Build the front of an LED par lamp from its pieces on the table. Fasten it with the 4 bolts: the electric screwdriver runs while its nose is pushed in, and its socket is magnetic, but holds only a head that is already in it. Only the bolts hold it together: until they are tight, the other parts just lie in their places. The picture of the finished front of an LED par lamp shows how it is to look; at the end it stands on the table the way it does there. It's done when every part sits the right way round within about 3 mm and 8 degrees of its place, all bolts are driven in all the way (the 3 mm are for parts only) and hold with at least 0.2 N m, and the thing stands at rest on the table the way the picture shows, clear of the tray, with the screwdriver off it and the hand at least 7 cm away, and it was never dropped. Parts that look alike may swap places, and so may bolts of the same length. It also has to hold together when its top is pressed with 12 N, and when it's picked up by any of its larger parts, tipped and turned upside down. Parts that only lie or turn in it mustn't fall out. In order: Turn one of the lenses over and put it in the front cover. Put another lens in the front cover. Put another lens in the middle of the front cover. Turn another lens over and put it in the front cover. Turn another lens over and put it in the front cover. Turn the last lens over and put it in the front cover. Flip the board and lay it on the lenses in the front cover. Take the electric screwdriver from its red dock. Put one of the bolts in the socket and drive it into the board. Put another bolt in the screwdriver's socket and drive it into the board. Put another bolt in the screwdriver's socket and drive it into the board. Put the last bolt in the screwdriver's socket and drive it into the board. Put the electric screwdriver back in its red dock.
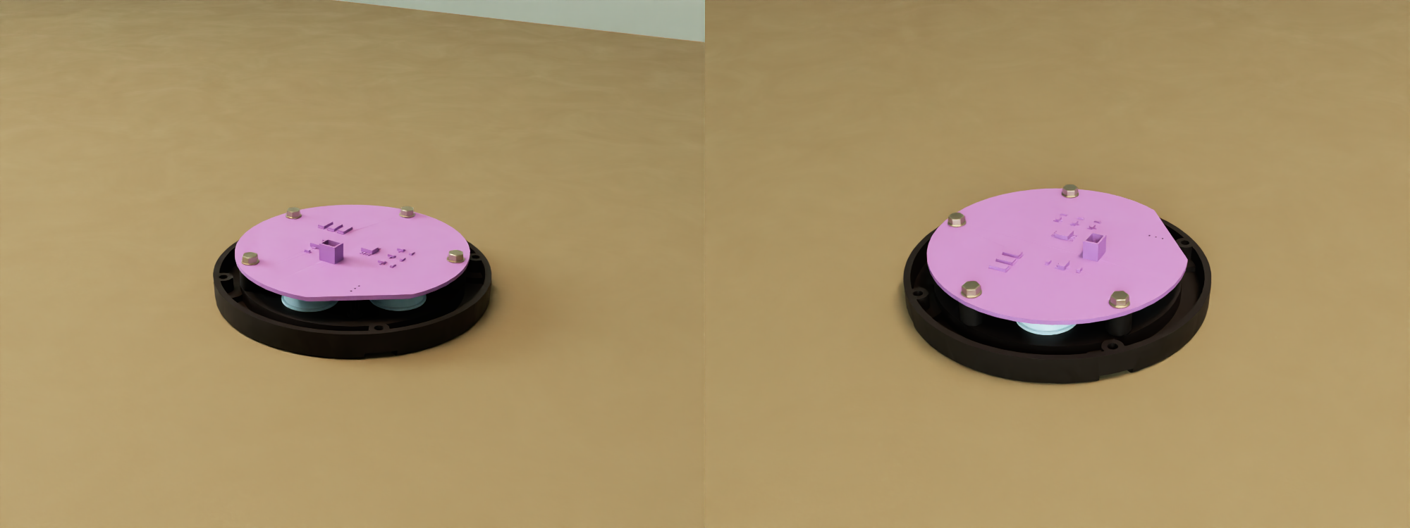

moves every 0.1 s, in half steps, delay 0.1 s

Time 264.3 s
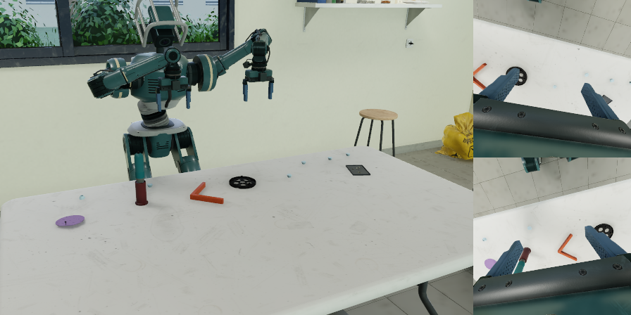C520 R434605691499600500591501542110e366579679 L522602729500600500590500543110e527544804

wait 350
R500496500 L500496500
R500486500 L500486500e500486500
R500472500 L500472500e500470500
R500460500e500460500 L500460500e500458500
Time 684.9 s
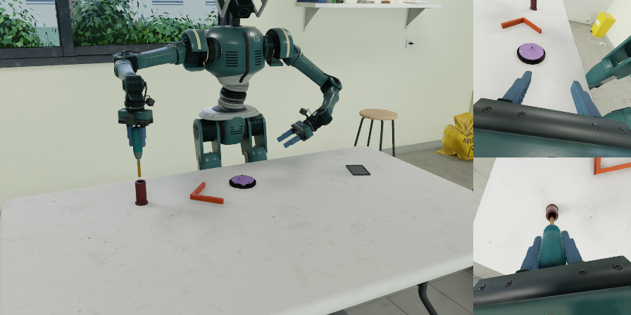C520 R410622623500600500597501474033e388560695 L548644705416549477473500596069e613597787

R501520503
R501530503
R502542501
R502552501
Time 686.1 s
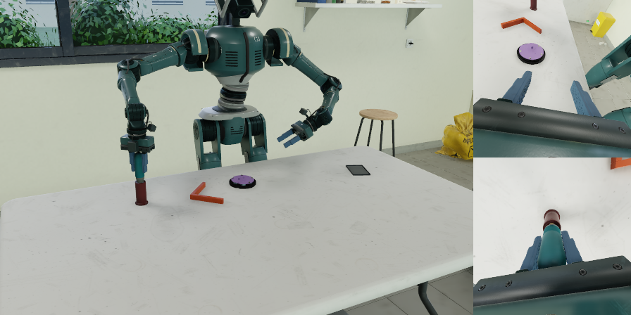C520 R410646623500600500597500474033e391567692 L548644705416549477473500596069e613597787

hold
R500498500
hold
hold
hold
hold
R500500500
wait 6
Re501512504
R500502500500500500519
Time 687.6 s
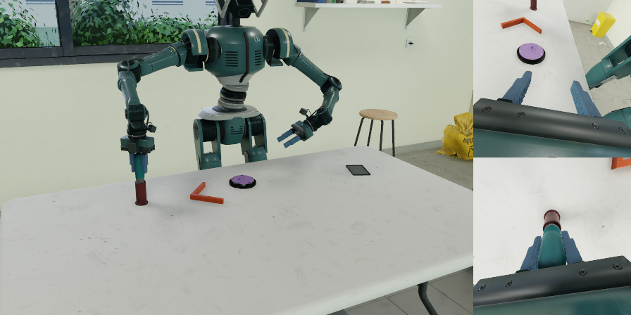C520 R410647624499600500597501474033e391568692 L548644705416549477473500596069e613597787

hold
hold
hold
hold
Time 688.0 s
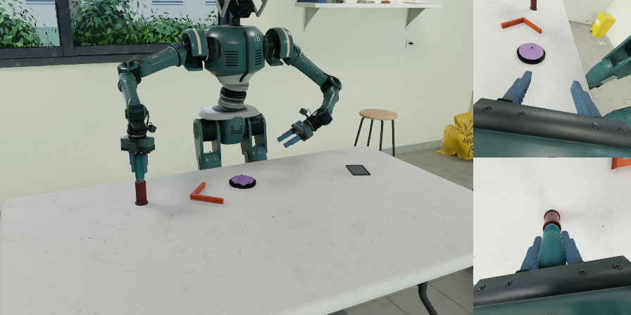C520 R410647624499600500597501474036e392569693 L548644705416549477473500596069e613597787

hold
hold
R500494500
R500484500
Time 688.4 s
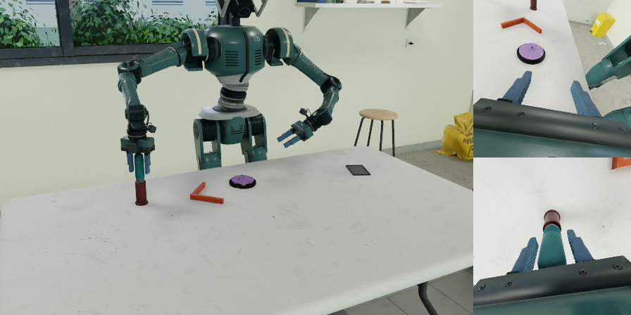C520 R410647624499600500597501474052e392569693 L548644705416549477473500596069e613597787

R500468500
R500452500
R500438500
R500428500
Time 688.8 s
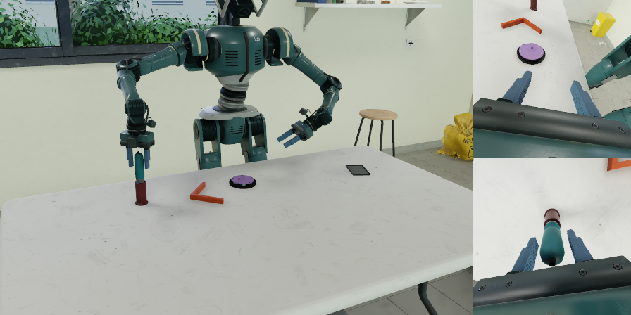C520 R410641623499600500597501474052e390567693 L548644705416549477473500596069e613597787

R500430500
R500438500
R500456500
R500472500
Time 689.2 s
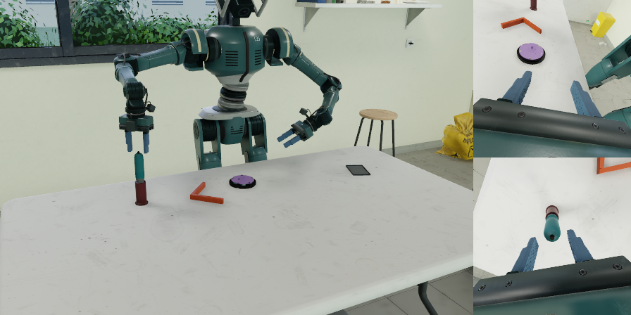C520 R410626624499600500597501474052e388562695 L548644705416549477473500596069e613597787

R500486500
hold
hold
hold
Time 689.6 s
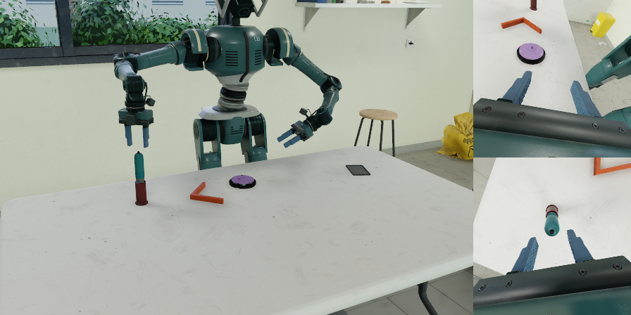C520 R410622624500600500597501474052e388561695 L548644705416549477473500596069e613597787

Re500510500
hold
hold
hold
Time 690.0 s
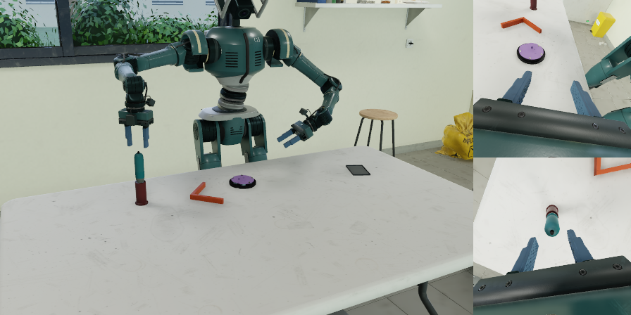C520 R410622624499600500597501474052e388563695 L548644705416549477473500596069e614598788

hold
hold
hold
hold
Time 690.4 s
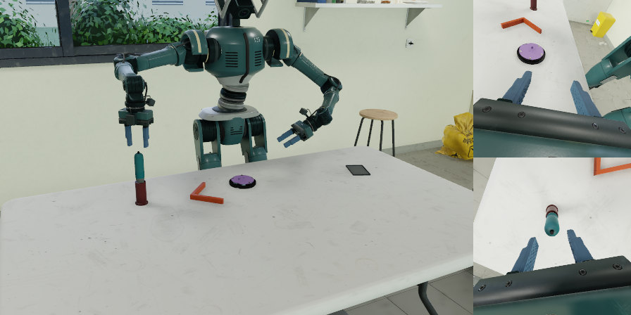C520 R410622624499600500597501474052e388563695 L548644705416549477473500596069e614598788

hold
hold
hold
hold
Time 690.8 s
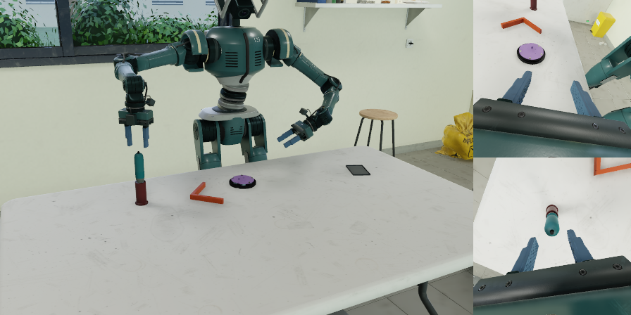C520 R410622624499600500597501474052e388563695 L548644705416549477473500596069e614598788

done
